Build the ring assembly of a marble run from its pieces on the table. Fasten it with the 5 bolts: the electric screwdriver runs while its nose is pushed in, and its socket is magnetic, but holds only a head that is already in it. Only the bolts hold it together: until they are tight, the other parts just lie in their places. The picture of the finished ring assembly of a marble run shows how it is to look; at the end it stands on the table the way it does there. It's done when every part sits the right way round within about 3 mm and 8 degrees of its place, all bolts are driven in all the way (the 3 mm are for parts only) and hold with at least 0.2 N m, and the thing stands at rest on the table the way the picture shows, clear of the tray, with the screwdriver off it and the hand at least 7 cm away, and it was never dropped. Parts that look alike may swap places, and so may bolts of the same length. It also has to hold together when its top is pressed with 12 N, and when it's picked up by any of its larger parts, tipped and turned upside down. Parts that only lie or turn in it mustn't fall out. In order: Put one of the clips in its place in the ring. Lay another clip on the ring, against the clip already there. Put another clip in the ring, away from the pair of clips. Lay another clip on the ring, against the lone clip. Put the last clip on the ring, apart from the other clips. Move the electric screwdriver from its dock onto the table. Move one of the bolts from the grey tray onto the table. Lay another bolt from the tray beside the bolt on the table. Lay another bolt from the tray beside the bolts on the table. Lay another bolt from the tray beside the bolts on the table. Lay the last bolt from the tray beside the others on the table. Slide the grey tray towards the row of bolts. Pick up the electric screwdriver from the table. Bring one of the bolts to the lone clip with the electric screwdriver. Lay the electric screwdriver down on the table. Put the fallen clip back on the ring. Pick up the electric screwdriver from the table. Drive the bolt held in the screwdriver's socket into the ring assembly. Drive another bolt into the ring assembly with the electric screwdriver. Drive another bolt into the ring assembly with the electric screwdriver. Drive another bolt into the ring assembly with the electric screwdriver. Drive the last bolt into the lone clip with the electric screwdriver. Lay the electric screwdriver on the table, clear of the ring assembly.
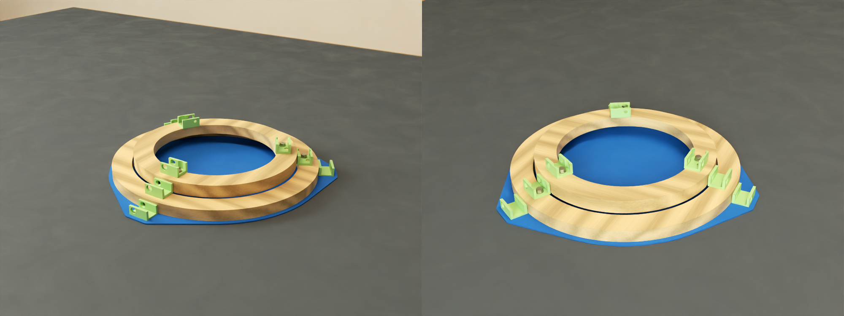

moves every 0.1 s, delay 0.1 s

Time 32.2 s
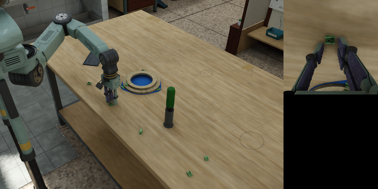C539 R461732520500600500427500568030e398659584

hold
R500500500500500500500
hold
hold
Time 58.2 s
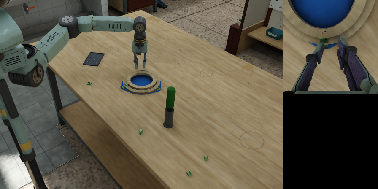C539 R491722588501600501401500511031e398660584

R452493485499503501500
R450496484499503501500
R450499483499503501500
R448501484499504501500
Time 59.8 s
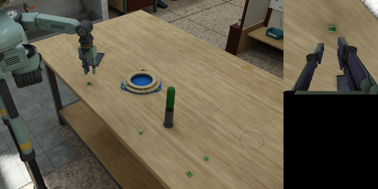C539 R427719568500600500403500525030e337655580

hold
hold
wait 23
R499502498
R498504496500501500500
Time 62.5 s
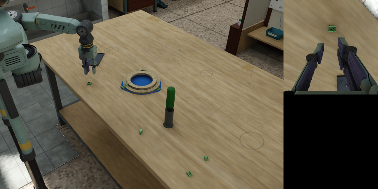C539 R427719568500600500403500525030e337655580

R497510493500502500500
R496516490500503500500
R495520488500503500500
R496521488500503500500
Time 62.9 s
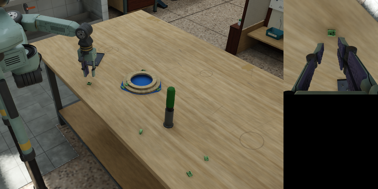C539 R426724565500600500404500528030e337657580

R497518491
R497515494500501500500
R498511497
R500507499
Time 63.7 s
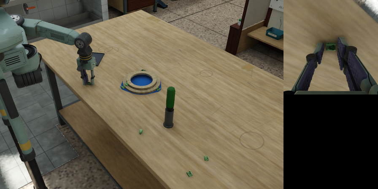C539 R425732562500600500405500530030e337660581

R500500500
hold
R500500500500500500487
hold
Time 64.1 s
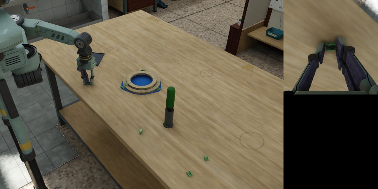C539 R425732562500600500405500530023e337660581

R500500500
hold
R500500500500500500492
hold
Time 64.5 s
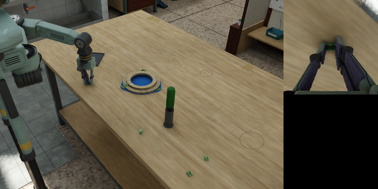C539 R425732562500600500405500530019e337660581

hold
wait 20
R500498500
R500496499
R504490500
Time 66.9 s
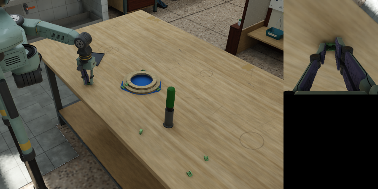C539 R425732561500600500405500530019e337660581

R510483502
R520477506500499500500
R529475509500498500500
R538479511500497500500
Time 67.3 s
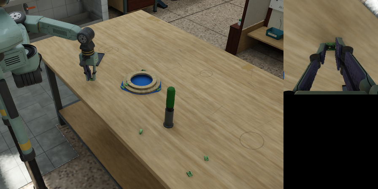C539 R432723564500600500404500529019e344656582

R545486512500496499500
R548493514500496499500
R549496516500496499500
R550499516500496500500
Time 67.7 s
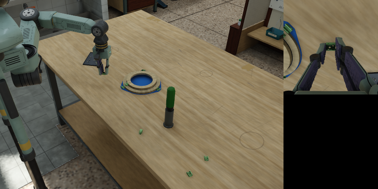C539 R451719569500600499403500523019e362654586

R549501515501496499500
R551501515501496499500
R552500515501496499500
R550500515501496499500
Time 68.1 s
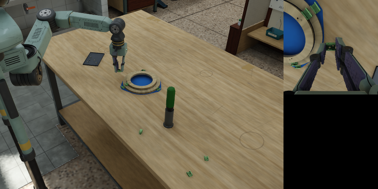C539 R472719575499600499402499518019e382656587

R550500517501496499500
R548501517501496499500
R545502516501496499500
R536503512501497499500
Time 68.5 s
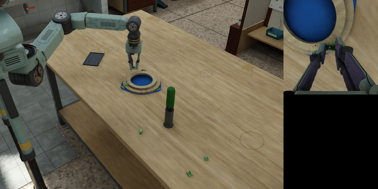C539 R491719582499600499401499512019e401658583

R525503509
R514502505501499499500
hold
R500501501
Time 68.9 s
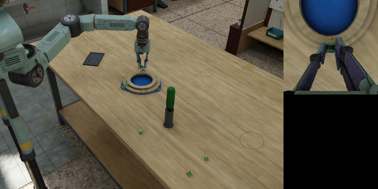C539 R498720584500600500401500510019e408660581

hold
hold
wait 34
R500501500
R500502499
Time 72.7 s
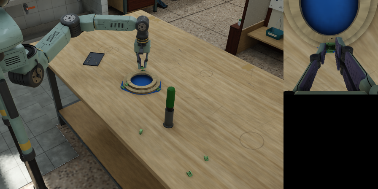C539 R498720584500600500401500510019e408660581

R500505497
R499508495
R499510495
R499509497
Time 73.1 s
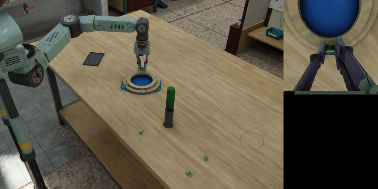C539 R498723583500600500401500510019e407661581

R500507498
R501505499
R502503499
hold
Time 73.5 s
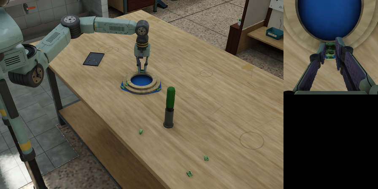C539 R498725582500600500401500510019e408662581

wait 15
R500502500
R500503500
R500503500
R500502500
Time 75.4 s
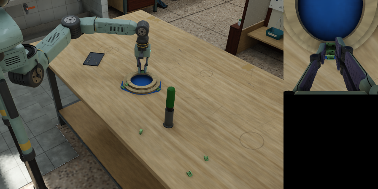C539 R498726582500600500401500510019e408662581

hold
R500502500
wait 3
R500501500500500500506
hold
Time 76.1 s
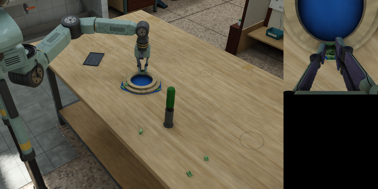C539 R499726582500600500401500510019e408662581

R500501500500500500509
hold
R500502500
hold
R501502500500500501515
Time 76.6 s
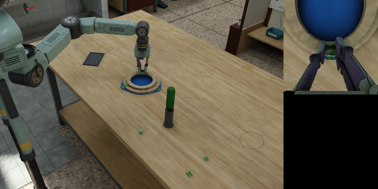C539 R499726582501600500401500510020e408662581

R501502500500500501507
hold
hold
hold
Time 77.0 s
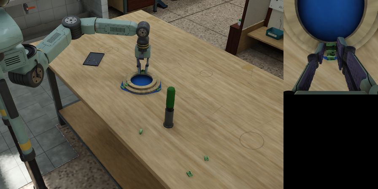C539 R499727582500600500401500510027e408663581

hold
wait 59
R499497499
R499494499
R499489497
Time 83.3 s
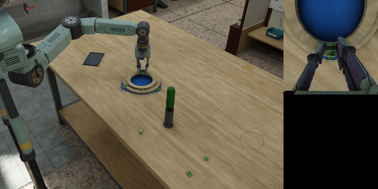C539 R499726582500600500401500510027e408662581

R499486494
R500486484
R500488472500500500504
R501493459
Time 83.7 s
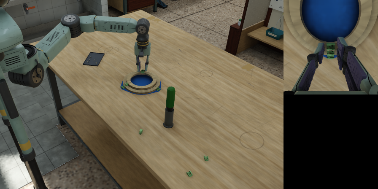C539 R498721577500600500401500510027e408659580

R500498452
R500500449499500500497
R499500447
R498500449
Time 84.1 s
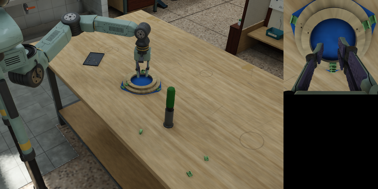C539 R498720557500600500401500510029e411657579

R498500449
R498499448
R499499449
R499499448
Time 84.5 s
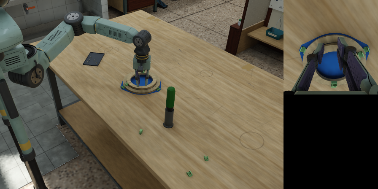C539 R497720537500600500401500510028e417655575

R499500448
R499500449
R499499450500500500504
R499499451
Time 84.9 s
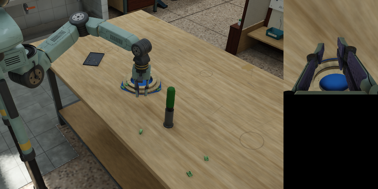C539 R497719513500600501401500510028e426653568

R499498450
R500499450499500500497
R500499448
R499500450
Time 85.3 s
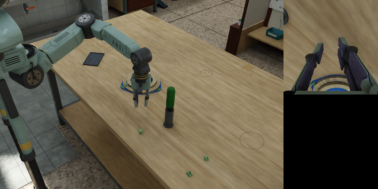C539 R497719495500600500400500510030e436652559

R498500454
R498500466
R499500478
R500500491
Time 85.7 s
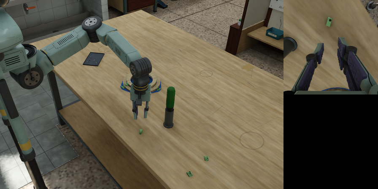C539 R496719478500600500400500510030e443651550

R500500497
hold
R500500500
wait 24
R500500500500499500500
R500501499500495500500
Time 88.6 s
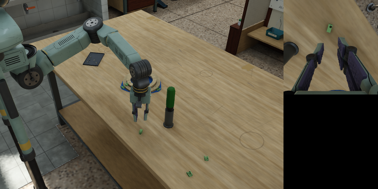C539 R496719477500600500400500510030e443651550

R500502498500490500500
R499504497500482500500
R498505496500475500500
R497507494500470500500
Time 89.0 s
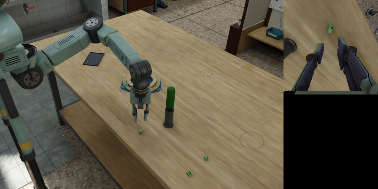C539 R496720476500600500400500491030e443650549

R498507493500467500500
R498508493500466500500e503503496
R498507494500466500500e504508498
R498508494500466500500
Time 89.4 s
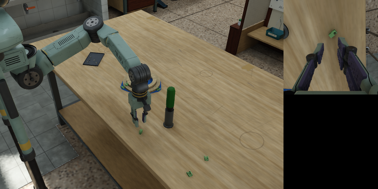C539 R495723473500600500415500447030e444651547

R498508494500467500500
R497511494500469500500
R497511496500474500500
R498511498500482500500
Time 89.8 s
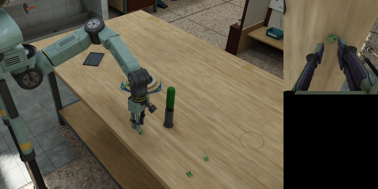C539 R494727471500600500446500416030e445650545

R499510499500489500500
R500508499
R500505499500498500495
hold
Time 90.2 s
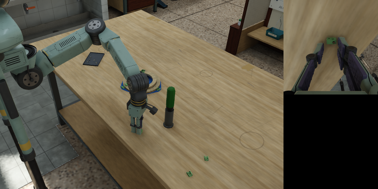C539 R494731470500600500459500409030e446651545

hold
hold
R500500500500501500487
hold
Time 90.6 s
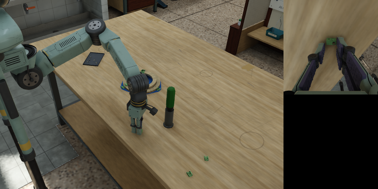C539 R494731470499600500459500409023e446651545

hold
hold
hold
hold
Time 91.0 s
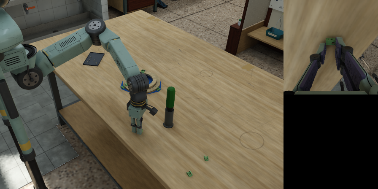C539 R494731470500600500459500409019e446651545

hold
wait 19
R500497501
R500494502500501500500
R500488505501505502500
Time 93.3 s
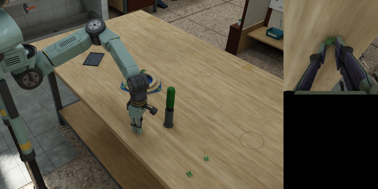C539 R494730471499600500458500409019e446651545

R499485509502510505500
R498483514504517508500
R497484518507524509500
R496486521509527510500
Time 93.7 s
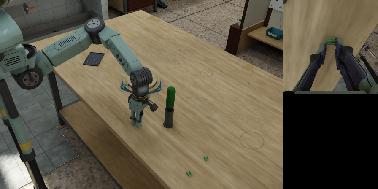C539 R493723476491599507439500421019e446649544

R496489522510527510500
R495494523510526509500
R495498522510525507500
R496499522511525506500
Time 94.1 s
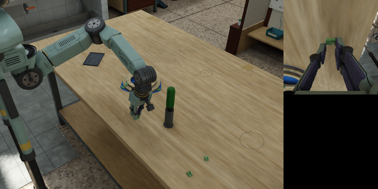C539 R491720485485596525414500449019e447648542

R496499521511524505500
R496500520511524504500
R496501520511523503500
R497500520511523502500
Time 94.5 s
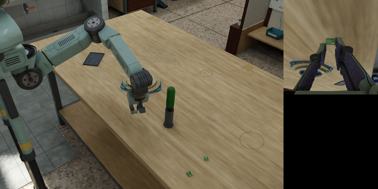C539 R489720494491590543402500481019e446645541

R497500520512523501500
R497501520512524500500
R498503519511524499500
R498504519511523498500e492495510
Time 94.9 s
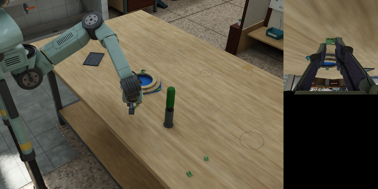C539 R488721502508581557401500514019e443641542

R497506519510521498500e493506515
R496511518508517498500
R496516517505512498500
R497517513503506499500
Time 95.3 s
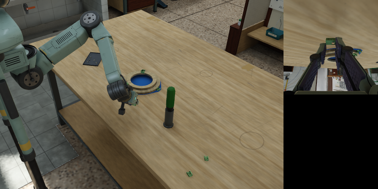C539 R487725509526574562408500538019e440643548

R498515509501502500500
R500510505
R500505502
hold
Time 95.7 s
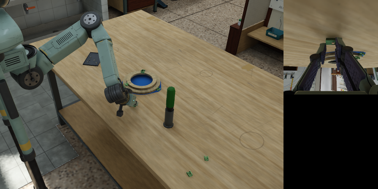C539 R487730512527573563408499540019e440645549

hold
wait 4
R500500500500500500515
R500500500500500500511
hold
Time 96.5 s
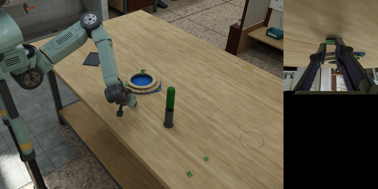C539 R487730512527573562408500540026e440645549

hold
hold
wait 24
R500499500498500500500
R500499499494500502500
